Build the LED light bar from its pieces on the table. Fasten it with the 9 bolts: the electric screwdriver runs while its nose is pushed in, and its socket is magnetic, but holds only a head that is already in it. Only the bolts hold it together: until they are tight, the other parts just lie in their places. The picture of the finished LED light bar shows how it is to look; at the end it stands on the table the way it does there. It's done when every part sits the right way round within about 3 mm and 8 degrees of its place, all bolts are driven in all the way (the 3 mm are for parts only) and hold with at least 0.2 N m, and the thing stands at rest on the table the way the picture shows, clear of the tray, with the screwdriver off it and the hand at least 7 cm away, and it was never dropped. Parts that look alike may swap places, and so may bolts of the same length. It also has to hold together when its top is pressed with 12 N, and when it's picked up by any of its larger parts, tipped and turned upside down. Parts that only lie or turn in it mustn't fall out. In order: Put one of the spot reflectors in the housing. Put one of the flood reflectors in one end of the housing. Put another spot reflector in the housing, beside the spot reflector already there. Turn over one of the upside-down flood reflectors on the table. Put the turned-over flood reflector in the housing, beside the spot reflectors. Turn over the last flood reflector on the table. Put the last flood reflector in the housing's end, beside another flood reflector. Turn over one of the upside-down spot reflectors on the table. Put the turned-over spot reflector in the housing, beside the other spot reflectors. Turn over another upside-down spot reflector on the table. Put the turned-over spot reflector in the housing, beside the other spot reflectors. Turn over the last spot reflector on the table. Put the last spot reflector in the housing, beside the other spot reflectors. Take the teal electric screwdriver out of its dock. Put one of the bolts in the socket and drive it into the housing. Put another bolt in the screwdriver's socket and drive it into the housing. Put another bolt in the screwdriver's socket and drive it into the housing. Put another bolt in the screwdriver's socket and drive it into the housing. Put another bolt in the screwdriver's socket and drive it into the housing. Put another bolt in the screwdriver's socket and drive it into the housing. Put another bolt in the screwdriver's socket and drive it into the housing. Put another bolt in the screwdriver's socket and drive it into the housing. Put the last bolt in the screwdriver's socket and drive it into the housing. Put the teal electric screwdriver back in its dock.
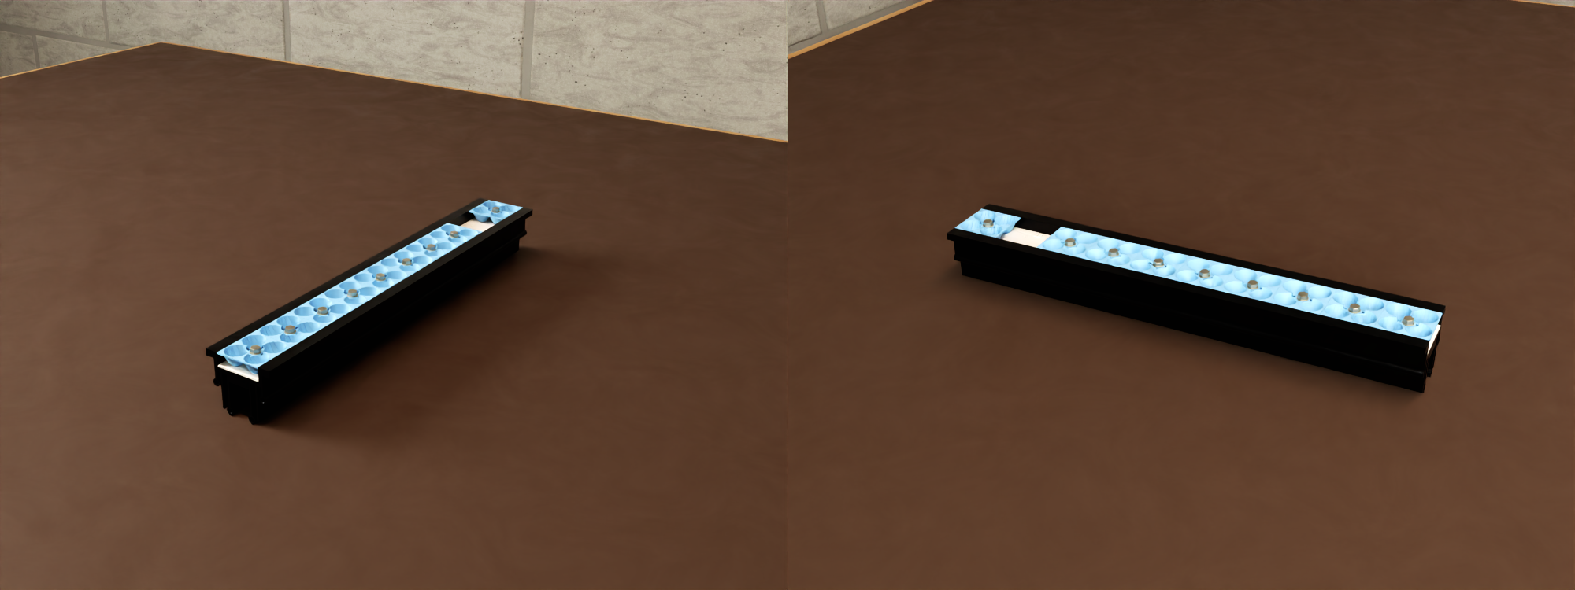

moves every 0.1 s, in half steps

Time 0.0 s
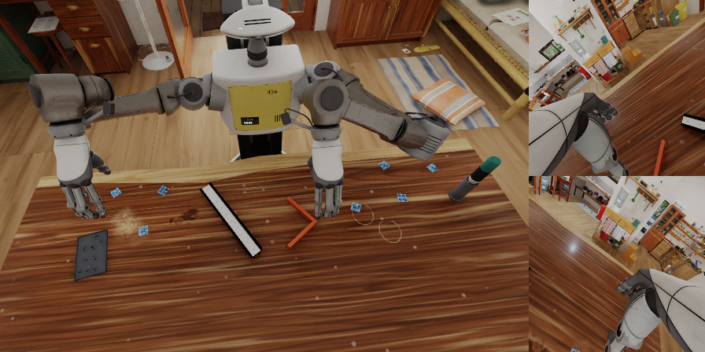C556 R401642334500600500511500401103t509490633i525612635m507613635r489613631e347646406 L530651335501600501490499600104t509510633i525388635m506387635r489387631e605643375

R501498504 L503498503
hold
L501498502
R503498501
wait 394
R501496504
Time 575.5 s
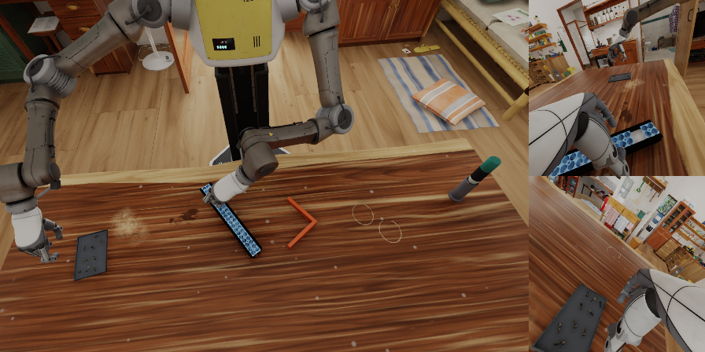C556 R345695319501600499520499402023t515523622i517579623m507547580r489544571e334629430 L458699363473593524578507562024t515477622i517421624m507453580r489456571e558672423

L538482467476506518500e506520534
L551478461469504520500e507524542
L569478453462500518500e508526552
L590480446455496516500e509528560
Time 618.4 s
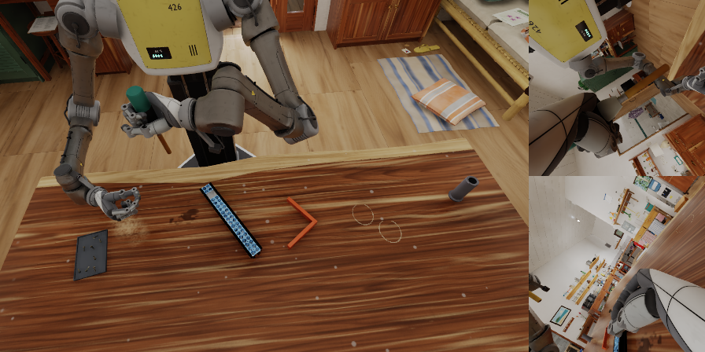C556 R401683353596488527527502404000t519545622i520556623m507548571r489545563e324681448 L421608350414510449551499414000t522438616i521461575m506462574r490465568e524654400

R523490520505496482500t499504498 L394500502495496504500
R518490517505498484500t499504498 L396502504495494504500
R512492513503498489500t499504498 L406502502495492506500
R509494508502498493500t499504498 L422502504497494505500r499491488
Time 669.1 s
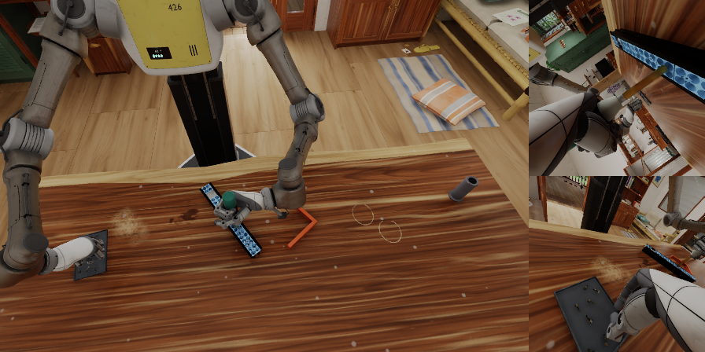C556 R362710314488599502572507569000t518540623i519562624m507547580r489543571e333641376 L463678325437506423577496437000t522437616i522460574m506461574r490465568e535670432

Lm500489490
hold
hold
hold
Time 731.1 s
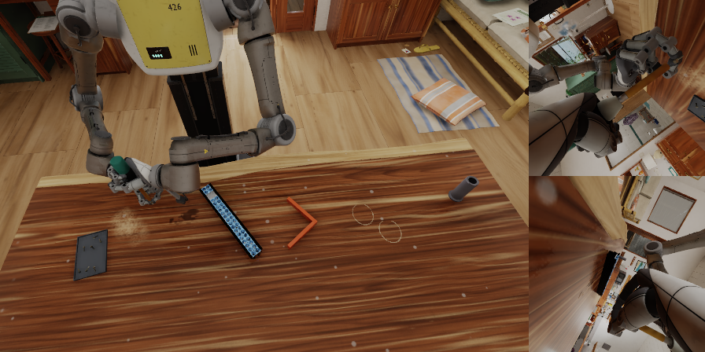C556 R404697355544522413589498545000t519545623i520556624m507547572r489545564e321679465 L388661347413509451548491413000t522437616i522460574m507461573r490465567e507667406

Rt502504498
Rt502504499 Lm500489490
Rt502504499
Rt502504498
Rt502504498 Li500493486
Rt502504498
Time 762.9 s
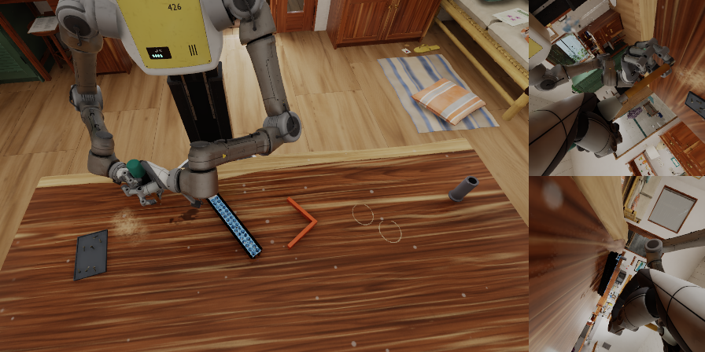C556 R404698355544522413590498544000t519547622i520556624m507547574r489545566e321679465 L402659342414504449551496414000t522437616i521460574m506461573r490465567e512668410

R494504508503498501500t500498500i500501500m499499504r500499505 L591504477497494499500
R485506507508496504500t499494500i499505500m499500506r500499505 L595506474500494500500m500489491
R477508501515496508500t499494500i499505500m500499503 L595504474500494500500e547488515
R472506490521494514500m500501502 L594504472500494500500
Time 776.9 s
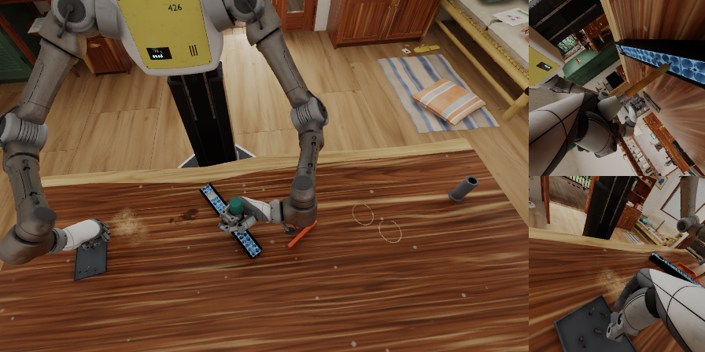C556 R362710328489599501570507571000t518540622i519562624m507547580r489543571e320645386 L466675321423503436564495423000t522437616i521460574m506461573r490465567e535663419

L498500501
hold
L497500505
hold
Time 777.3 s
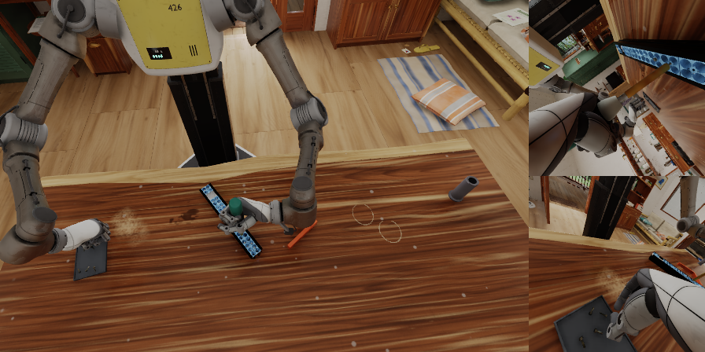C556 R362710328489599501570507571000t518540622i519562624m507547580r489543571e320645386 L466676321423504436564495423000t522437616i521460574m506461573r490465567e535663418

L498500507
L497498505
L501498502
L501498497
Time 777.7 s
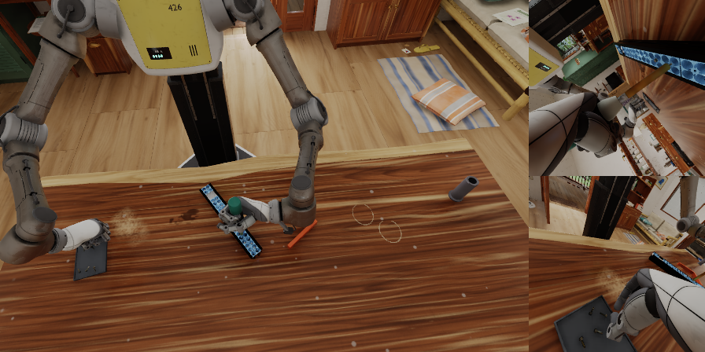C556 R362710328489599501570507571000t518540622i519562624m507547580r489543571e320645386 L465676321423504436564495423000t522437616i521460574m506461573r490464567e535663419

L503498497
L503498497
L505498496
L505498496m501489490
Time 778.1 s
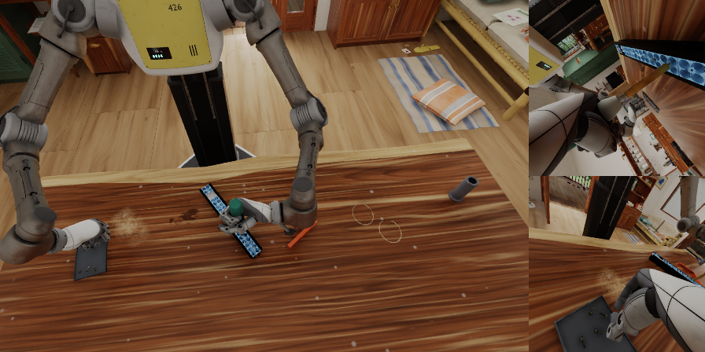C556 R362710328489599501570507571000t518540622i519562624m507547580r489543571e320645386 L466676320424504436564496423000t522437616i521460574m506461573r490465567e534662418

L502498499
L499498503
L497500505
L498500507
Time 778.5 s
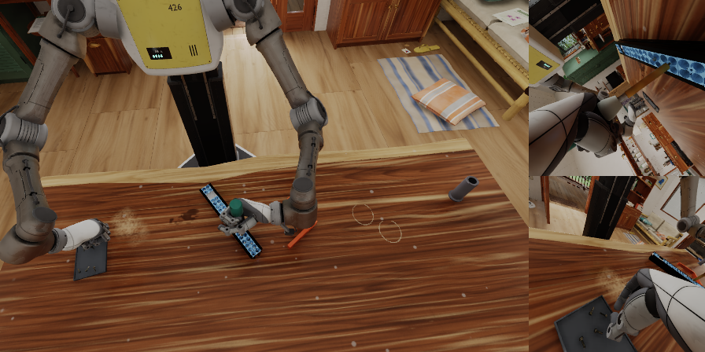C556 R362710328489599501570507571000t518540622i519562624m507547580r489543571e320645386 L466676320424504436564496424000t522437616i521460574m506461573r490465567e534663418

L498502507
L499504503m500489490
L501506502
L501506502
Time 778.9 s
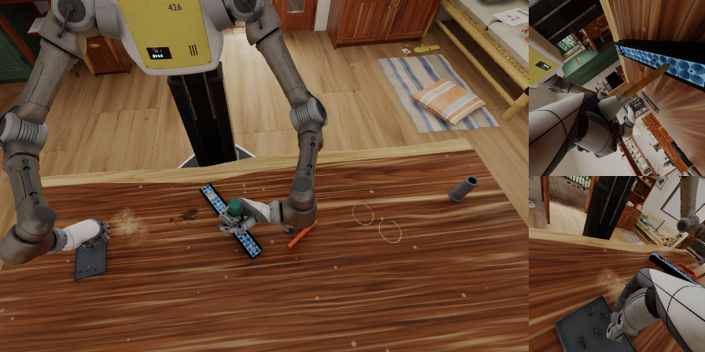C556 R362710328489599501570507571000t518540622i519562624m507547580r489543571e320645386 L466676321424504436564496423000t522437616i521460574m506461573r490465567e534663418

hold
Lm499489491
hold
hold
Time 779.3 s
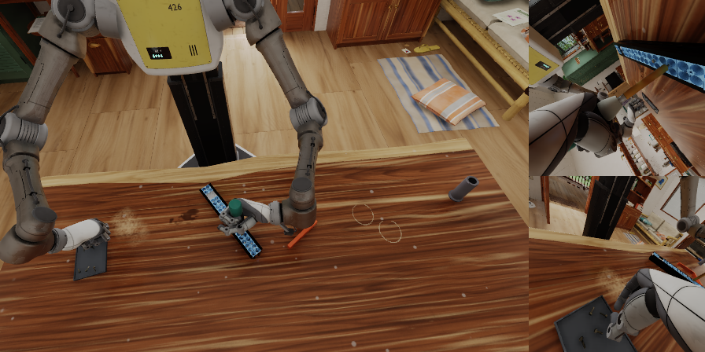C556 R362710328489599501570507571000t518540622i519562624m507547580r489543571e320645386 L466677320424505436564496423000t522437616i521460574m506461573r490465567e534663418

L501504502
hold
hold
L501504502i501493487m500489490
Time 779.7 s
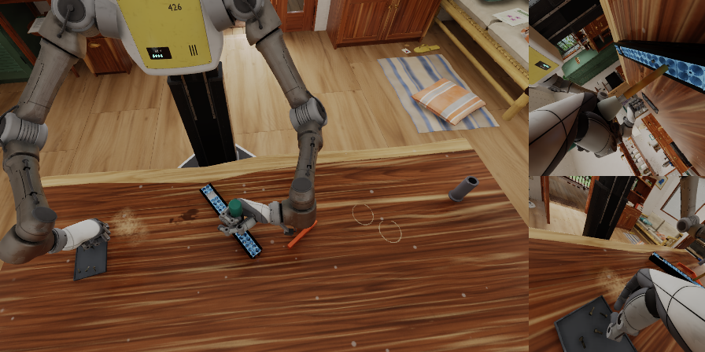C556 R362710328489599501570507571000t518540622i519562624m507547580r489543571e320645386 L466677320424505436564496423000t522437616i521460574m505461573r490465567e534663418

hold
hold
hold
L501504504
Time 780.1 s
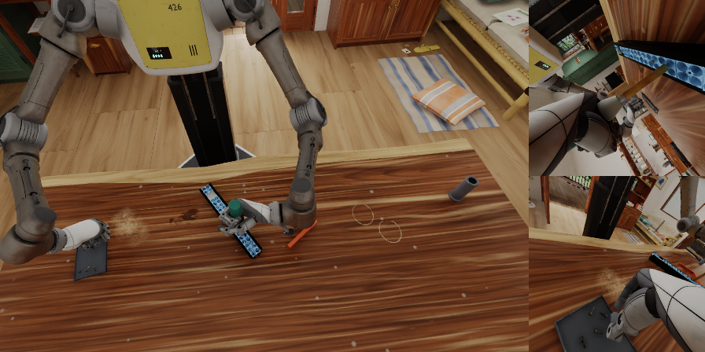C556 R362710328489599501570507571000t518540622i519562624m507547580r489543571e320645386 L466677320424505436564496423000t522437616i522460574m506461573r490465567e534663418

hold
hold
L501504502m501489490
hold
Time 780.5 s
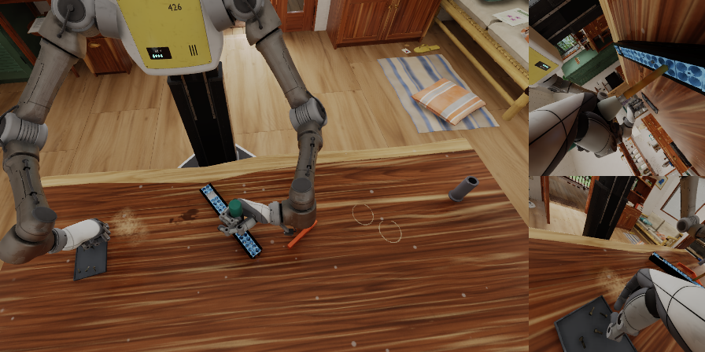C556 R362710328489599501570507571000t518540622i519562624m507547580r489543571e320645386 L466677320424505436564496423000t522437616i522460574m506461573r490465567e534663418

hold
L501504504
hold
hold
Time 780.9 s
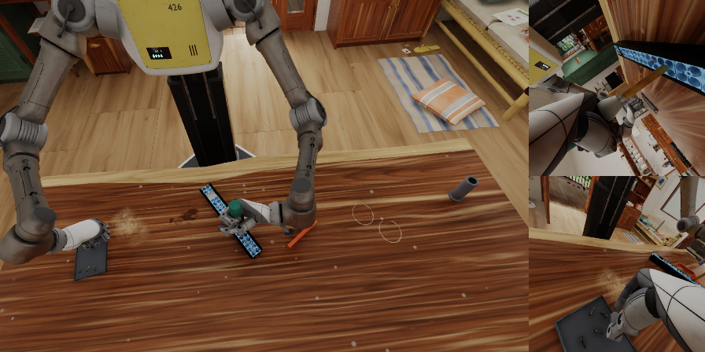C556 R362710328489599501570507571000t518540622i519562624m507547580r489543571e320645386 L466678320424505436564496423000t522437616i522460574m506461573r490465567e534663418

L501504504m500489491
hold
hold
L501506502
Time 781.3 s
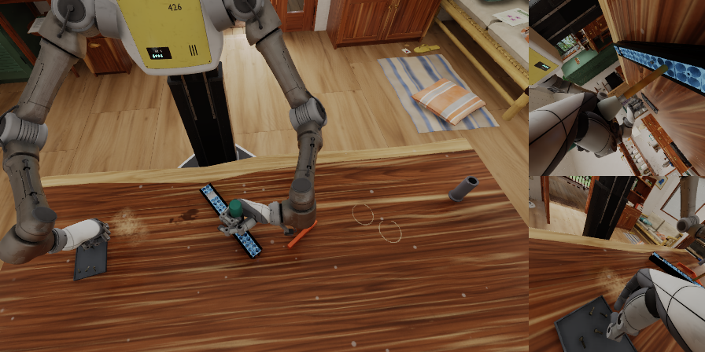C556 R362710328489599501570507571000t518540622i519562624m507547580r489543571e320645386 L466678321424505436564496423000t522437616i522460574m506461573r490465567e534663418

hold
hold
Lm499489490
hold
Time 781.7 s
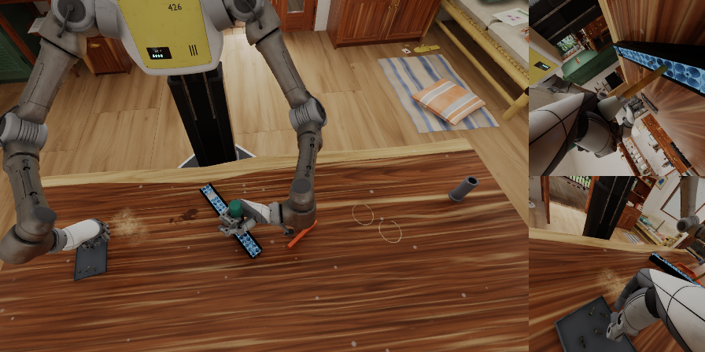C556 R362710328489599501570507571000t518540622i519562624m507547580r489543571e320645386 L466678320424505436564496423000t522437616i522460574m506461573r490465567e534663418

hold
hold
hold
hold
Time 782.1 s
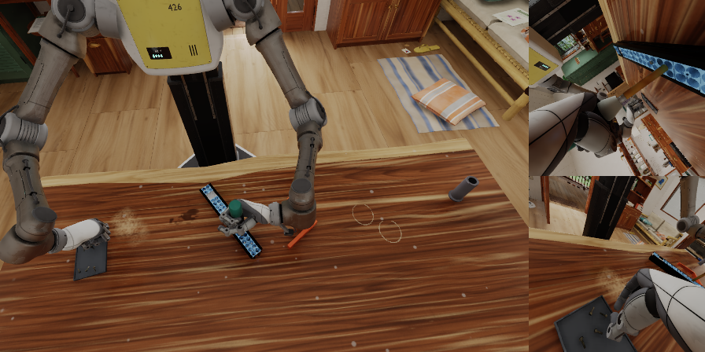C556 R362710328489599501570507571000t518540622i519562624m507547580r489543571e320645386 L466678320424505436564496423000t522437616i522460574m505461573r490465567e534663418

Li500493486
Lm500489491
hold
Li500493487
